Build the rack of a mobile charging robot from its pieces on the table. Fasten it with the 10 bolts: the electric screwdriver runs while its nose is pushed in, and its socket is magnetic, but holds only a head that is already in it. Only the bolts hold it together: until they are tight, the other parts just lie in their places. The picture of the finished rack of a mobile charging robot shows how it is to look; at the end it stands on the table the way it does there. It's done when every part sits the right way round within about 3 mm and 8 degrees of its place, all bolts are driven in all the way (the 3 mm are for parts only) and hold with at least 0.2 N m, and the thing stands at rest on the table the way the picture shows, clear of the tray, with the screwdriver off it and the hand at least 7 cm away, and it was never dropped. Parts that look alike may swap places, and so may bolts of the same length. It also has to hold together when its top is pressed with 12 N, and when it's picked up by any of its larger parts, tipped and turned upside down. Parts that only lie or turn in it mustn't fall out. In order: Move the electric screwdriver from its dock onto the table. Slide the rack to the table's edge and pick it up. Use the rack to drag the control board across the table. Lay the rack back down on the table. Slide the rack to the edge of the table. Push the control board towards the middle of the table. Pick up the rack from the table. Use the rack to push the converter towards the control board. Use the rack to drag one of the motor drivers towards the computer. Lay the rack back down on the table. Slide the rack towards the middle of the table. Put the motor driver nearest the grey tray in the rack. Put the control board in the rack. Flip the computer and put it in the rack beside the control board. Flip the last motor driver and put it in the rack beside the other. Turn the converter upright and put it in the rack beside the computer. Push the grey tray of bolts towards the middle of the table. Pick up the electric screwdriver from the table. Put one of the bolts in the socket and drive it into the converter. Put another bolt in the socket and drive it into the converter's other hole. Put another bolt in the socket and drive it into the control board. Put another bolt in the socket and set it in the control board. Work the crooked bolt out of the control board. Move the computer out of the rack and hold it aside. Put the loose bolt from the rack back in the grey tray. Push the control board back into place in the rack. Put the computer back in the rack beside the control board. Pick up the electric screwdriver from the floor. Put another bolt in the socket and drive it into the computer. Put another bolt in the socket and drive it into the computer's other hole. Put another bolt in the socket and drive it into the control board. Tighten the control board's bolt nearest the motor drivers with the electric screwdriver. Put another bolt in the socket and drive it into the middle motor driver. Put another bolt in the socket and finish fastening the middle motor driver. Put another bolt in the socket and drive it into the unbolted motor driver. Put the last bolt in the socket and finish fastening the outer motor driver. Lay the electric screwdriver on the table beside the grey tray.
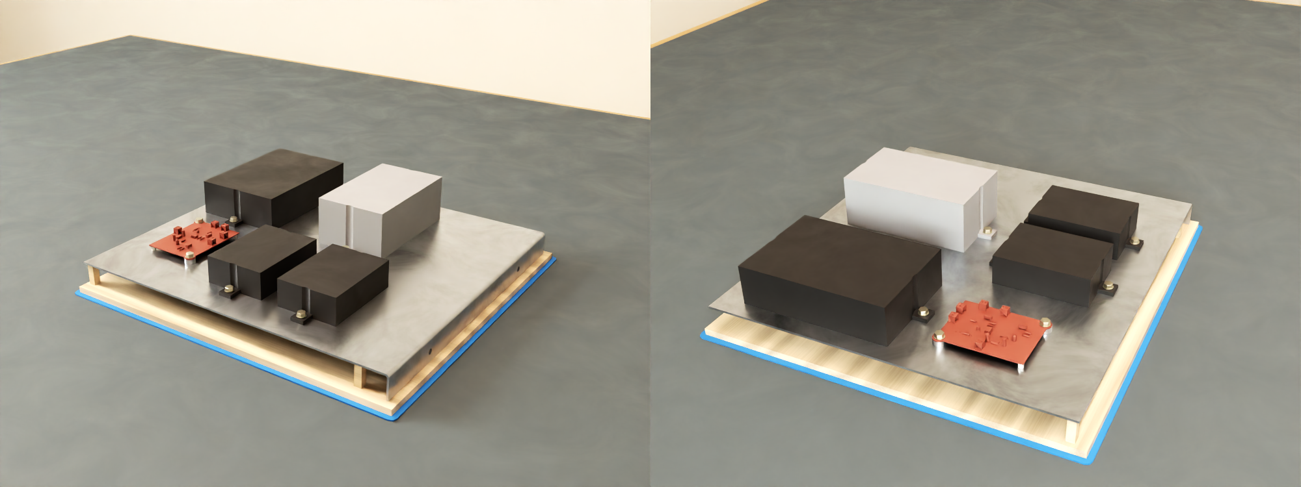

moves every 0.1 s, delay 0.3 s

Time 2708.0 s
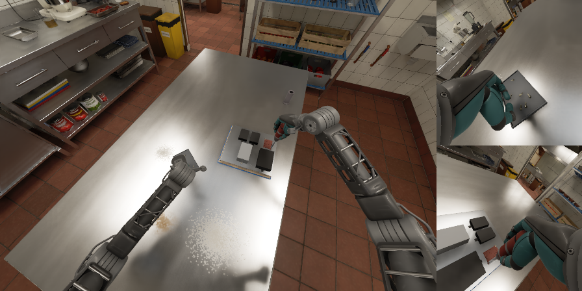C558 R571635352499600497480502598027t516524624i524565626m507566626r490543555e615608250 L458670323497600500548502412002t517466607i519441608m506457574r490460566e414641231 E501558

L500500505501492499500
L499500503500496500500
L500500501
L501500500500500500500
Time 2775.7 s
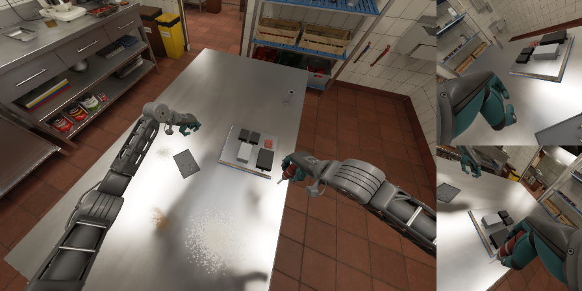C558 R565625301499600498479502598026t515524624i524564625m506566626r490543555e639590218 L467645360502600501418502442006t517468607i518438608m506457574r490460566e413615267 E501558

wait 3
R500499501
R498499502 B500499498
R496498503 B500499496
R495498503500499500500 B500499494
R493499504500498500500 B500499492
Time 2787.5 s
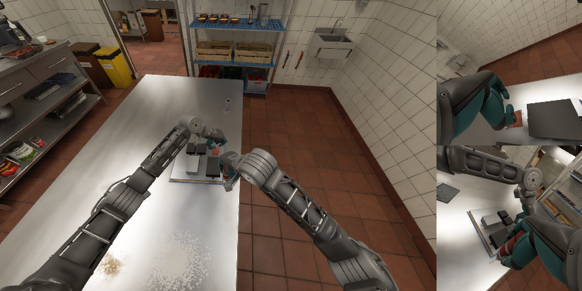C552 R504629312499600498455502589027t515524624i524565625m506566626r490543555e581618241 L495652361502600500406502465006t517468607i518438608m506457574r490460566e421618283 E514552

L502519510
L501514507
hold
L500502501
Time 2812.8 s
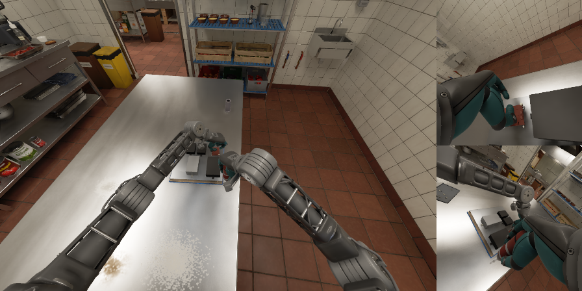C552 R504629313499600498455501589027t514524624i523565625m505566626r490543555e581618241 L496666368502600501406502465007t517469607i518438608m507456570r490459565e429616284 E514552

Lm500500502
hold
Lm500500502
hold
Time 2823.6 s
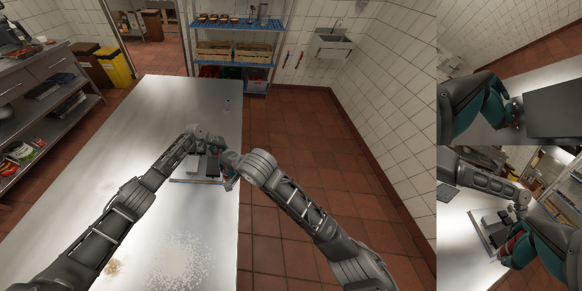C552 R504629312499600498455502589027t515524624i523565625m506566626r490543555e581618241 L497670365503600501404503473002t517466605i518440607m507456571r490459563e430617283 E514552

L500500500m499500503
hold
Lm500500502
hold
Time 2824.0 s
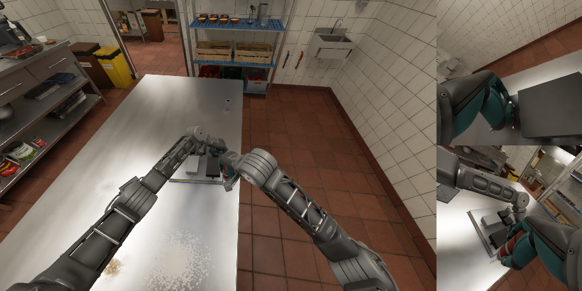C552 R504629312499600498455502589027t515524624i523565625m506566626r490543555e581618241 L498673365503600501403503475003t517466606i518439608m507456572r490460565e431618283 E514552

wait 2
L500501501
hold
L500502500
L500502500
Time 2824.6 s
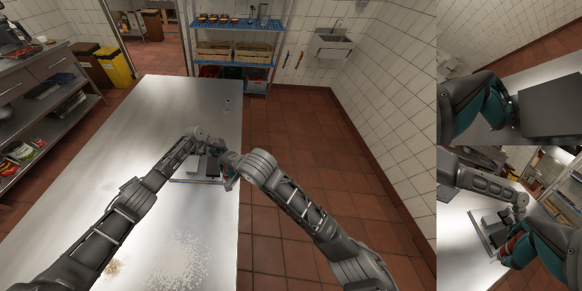C552 R504629312499600498455502589027t515524624i523565625m506566626r490543555e581618241 L498673365503600501403503475004t517467606i518439608m506456574r490459566e431618283 E514552

hold
L500500500
hold
hold
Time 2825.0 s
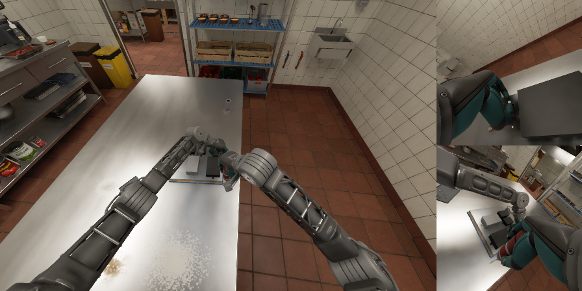C552 R504629312499600498455501589027t515524624i523565625m506566626r490543555e581618241 L497674365503600501403503475004t517467606i518439608m506456574r490459566e431618283 E514552

hold
hold
hold
hold
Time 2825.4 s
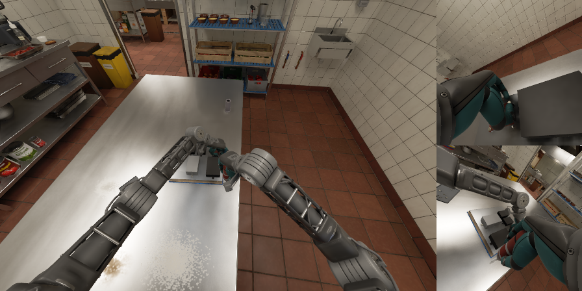C552 R504629312499600498455502589027t515524624i523565625m506566626r490543555e581618241 L497674365503600501403503475004t517466606i518439608m506456574r490459566e431618283 E514552

hold
hold
hold
hold
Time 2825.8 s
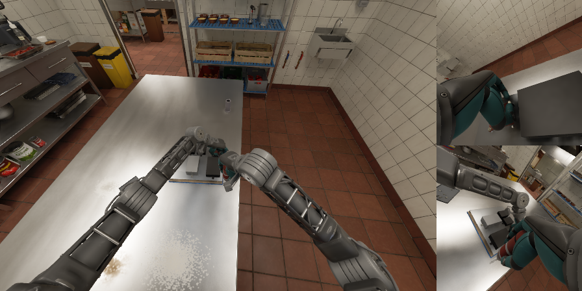C552 R504629312499600498455502589027t515524624i523565625m506566626r490543555e581618241 L497674365503600501403503475004t517466606i518439608m506456574r490459566e431618283 E514552

hold
hold
Lt501501501
hold
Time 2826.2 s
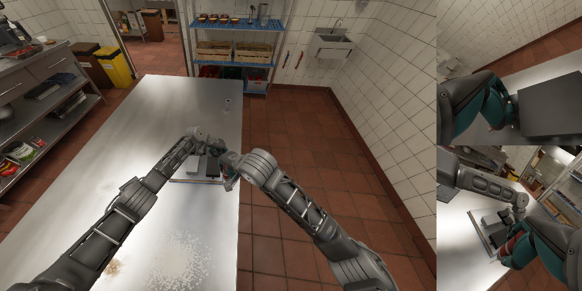C552 R504629312499600498455502589027t515524624i523565625m506566626r490543555e581618241 L497674365503600501403503475004t517466606i518439608m506456574r490459566e431618283 E514552

hold
hold
hold
hold
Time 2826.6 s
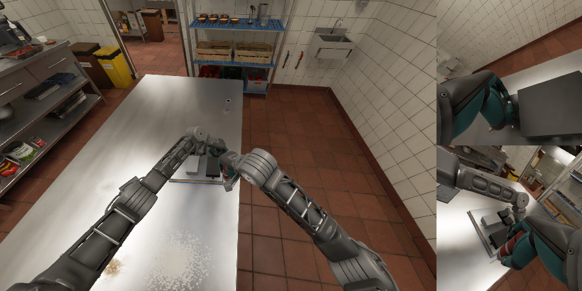C552 R504629312499600498455501589027t515524624i523565625m506566626r490543555e581618241 L497674365503600501403503475004t518467606i518439608m506456574r490459566e431618283 E514552

hold
Lt499500500
hold
hold
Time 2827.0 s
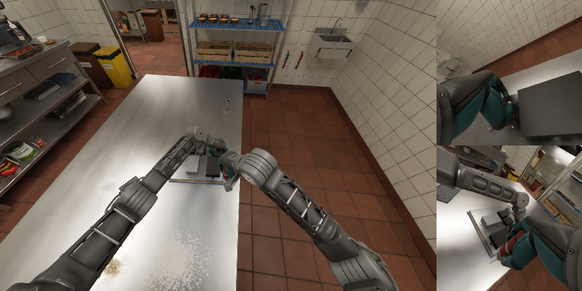C552 R504629312499600498455501589027t515524624i523565625m506566626r490543555e581618241 L497674365503600501403503475004t518467607i518439608m506456574r490459566e431618283 E514552

hold
hold
hold
hold
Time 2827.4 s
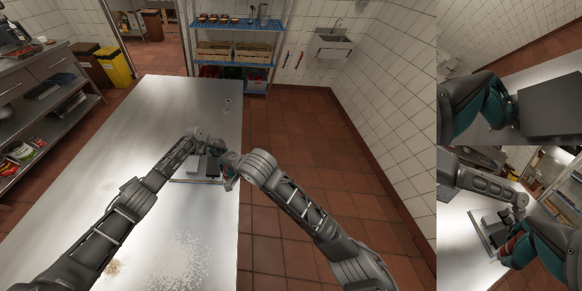C552 R504629312499600498455502589027t515524624i523565625m506566626r490543555e581618241 L497674365503600501403503475004t517467606i518439608m506456574r490459566e431618283 E514552

hold
hold
hold
hold
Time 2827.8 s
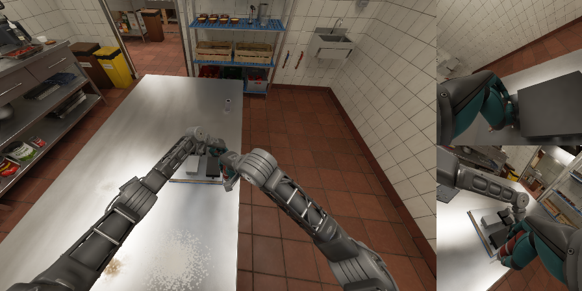C552 R504629312499600498455502589027t515524624i523565625m506566626r490543555e581618241 L497674365503600501403503475004t517467606i518439608m506456574r490459566e431618283 E514552

hold
hold
Lt501500500
hold
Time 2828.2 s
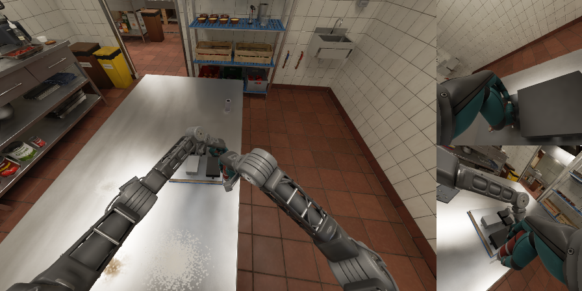C552 R504629312499600498455502589027t515524624i523565625m506566626r490543555e581618241 L497674365503600501403503475004t517467606i518439608m506456574r490459566e431618283 E514552

hold
hold
hold
Rm500485494
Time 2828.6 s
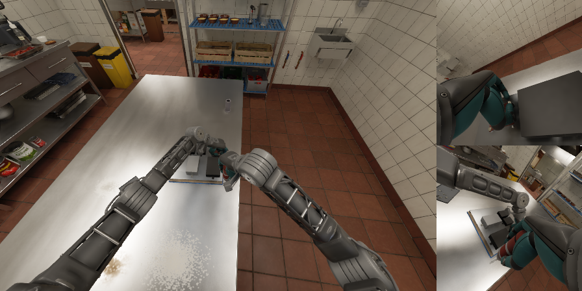C552 R504629312499600498455502589027t515524624i523565625m506566626r490543555e581618241 L497674365503600501403503475004t518467606i518439608m506456574r490459566e431618283 E514552

hold
hold
Lt499500500
hold
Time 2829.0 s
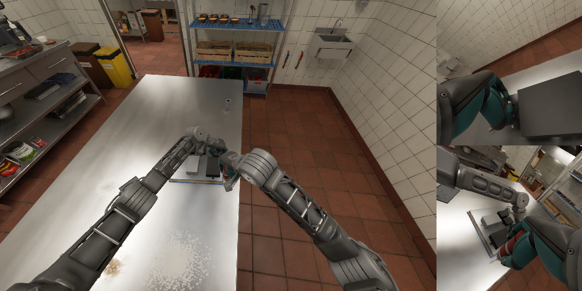C552 R504629312499600498455502589027t515524624i523565625m506566626r490543555e581618241 L497674365503600501403503475004t518467606i518439608m506456574r490459566e431618283 E514552

hold
Rt503531489
Lt500501501
hold
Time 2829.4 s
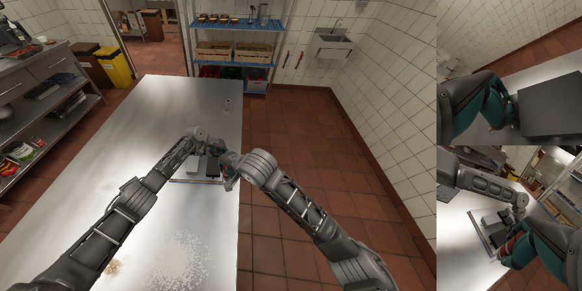C552 R504629312499600498455502589027t515524624i523565625m506566626r490543555e581618241 L497674365503600501403503475003t517466606i518439608m506456574r490459566e431618283 E514552

hold
hold
L500500500
hold
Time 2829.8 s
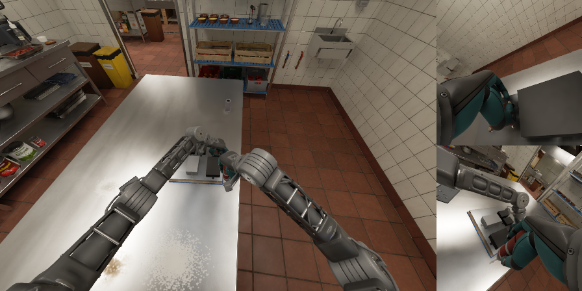C552 R504629312499600498455502589027t515524624i523565625m506566626r490543555e581618241 L497674365503600501403503475004t517467606i518439608m506456574r490459566e431618283 E514552

L501500500500500502500
L501500501499500504500
L501500501498499506500
L500500500498499506500
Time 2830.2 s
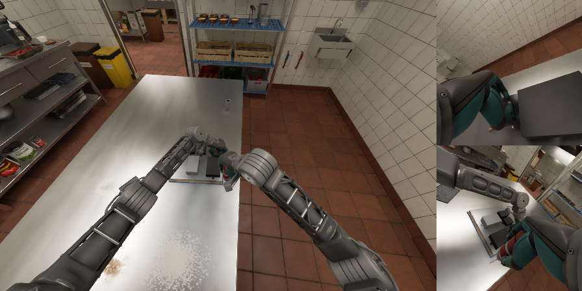C552 R504629312499600498455502589027t515524624i523565625m506566626r490543555e581618241 L497674365503600501403503475004t517467607i518439608m506456574r490459566e431618283 E514552

L500500500499499505500
L500499500499499505500
L501499500499499505500t500500499
L501500501498499505500
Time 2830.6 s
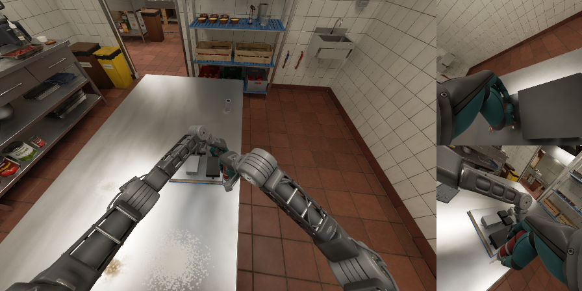C552 R504629313499600498455502589027t515524624i523565625m506566626r490543555e581618241 L497674365495600499403495474004t517467607i518439608m506456574r490459566e433616284 E514552

L501500501498499505500
L501499501499499505500
L500500500499500504500
L500501500
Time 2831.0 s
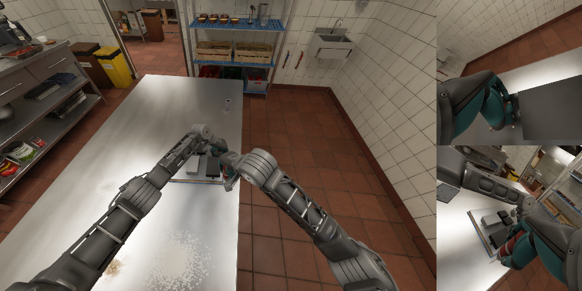C552 R504629312499600498455502589027t515524624i523565625m506566626r490543555e581618241 L497674365489599497404488473004t517467606i518439608m506456574r490459566e435613286 E514552

hold
hold
hold
hold
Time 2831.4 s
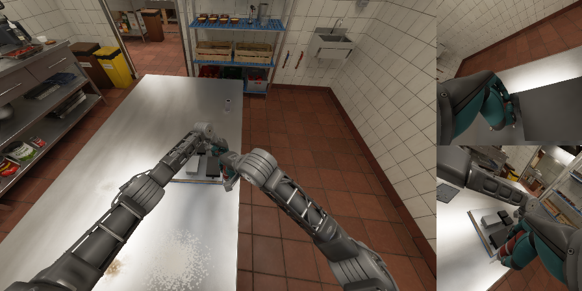C552 R504629312499600498455502589027t515524624i523565625m506566626r490543555e581618241 L497674365483598495405483473004t517467606i518439608m506456574r490459566e438611287 E514552

hold
hold
hold
hold
hold
hold
L500500500
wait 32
Rt504531489
hold
hold
Rt503531489
hold
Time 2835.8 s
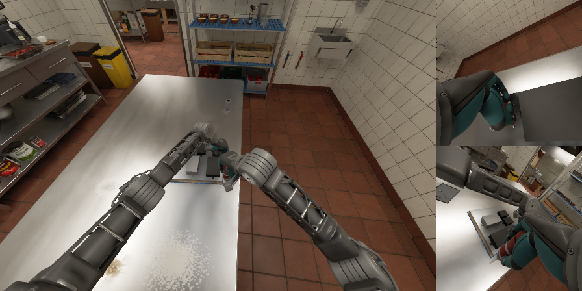C552 R504629312499600498455502589027t515524624i523565625m506566626r490543555e581618241 L497674365483598495405483473004t517467606i518439608m506456574r490459566e438611287 E514552

hold
L500500500
Rt502531489 L500501499t500497500i500503500
Lt500496500i500505500
Lt500496500
Li500505500
Lt500502500i500501499
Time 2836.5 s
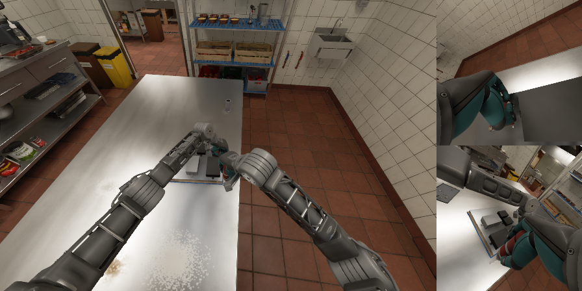C552 R504629312499600498455502589027t515524624i523565625m506566626r490543555e581618241 L497674364483598495405483473002t517466606i518441608m506456574r490459566e438611286 E514552

Lt500501499i500502498m500500498r500500499
Lt500499499i500502499m500500497r500500497
Lm500500497
Lm500500497r500500497
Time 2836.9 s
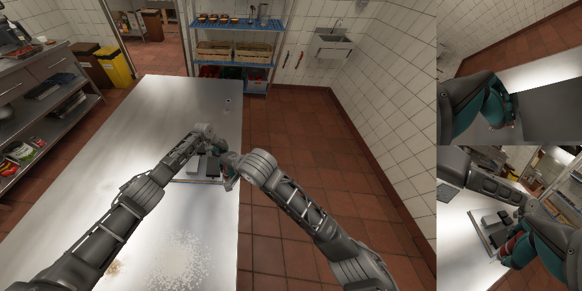C552 R504629312499600498455502589027t515524624i523565625m506566626r490543555e581618241 L497674364483598495405483473000t517464606i519445608m507456574r490459566e438611286 E514552

Lm500500497r500499498
Li500502499
Lt500498500r500500499
Lr500500499
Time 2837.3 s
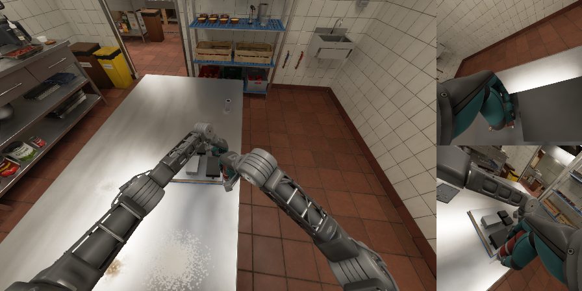C552 R504629312499600498455502589027t515524624i523565625m506566626r490543555e581618241 L497674364483598495405483473000t517464606i519446607m507456570r490459562e438611286 E514552

hold
hold
hold
hold
